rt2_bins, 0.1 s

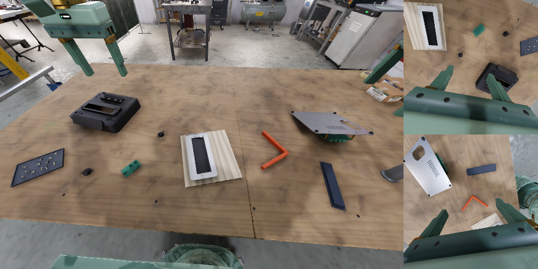R 483 -380 301, 0 0 -100, -98 17 0, 110. L 524 267 311, 0 0 -100, -5 100 0, 77. Base. Head 4 51. Camera 204 5 470, 63 4 -78, 7 -100 0

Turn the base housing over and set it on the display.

0 128 128 128 128 128 128 0 131 139 120 128 128 151 77 128 128 128 128 128
